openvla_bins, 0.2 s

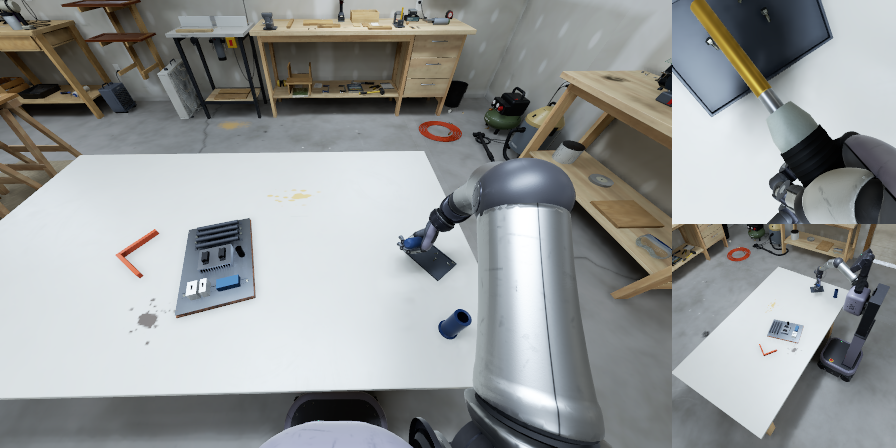R 198 44 681, -73 3 68, 16 98 12, 0, tips 14 54 98, 17 61 105, 4 33 101, -11 49 102. Base. Head 0 50. Camera 1412, 0 -65 -76

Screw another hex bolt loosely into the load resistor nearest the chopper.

123 137 128 136 125 105 0 128 128 128 128 128 128 128 128 128 128 128 128 128 128 128 128 128
